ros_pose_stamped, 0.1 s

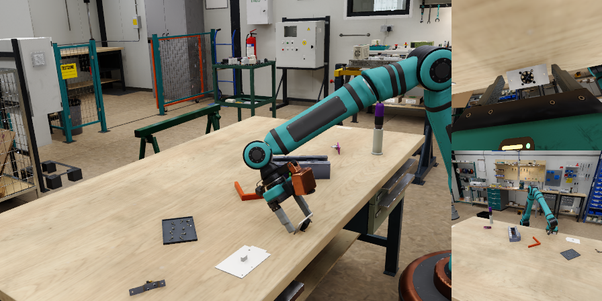R 553 393 784, -60 11 -79, -17 -98 0, 97. Base. Camera 205 1479 1361, 45 -84 -30, -89 -46 -5
pose: {position: {x: 0.5529, y: 0.3929, z: 0.7837}, orientation: {x: -0.942, y: 0.082, z: 0.323, w: 0.029}}
gripper: {position: 0.0973}
base: {forward: 0.0000, left: 0.0000, turn_left: 0.000}

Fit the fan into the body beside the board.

pose: {position: {x: 0.5535, y: 0.3927, z: 0.7843}, orientation: {x: -0.942, y: 0.081, z: 0.323, w: 0.030}}
gripper: {position: 0.0913}
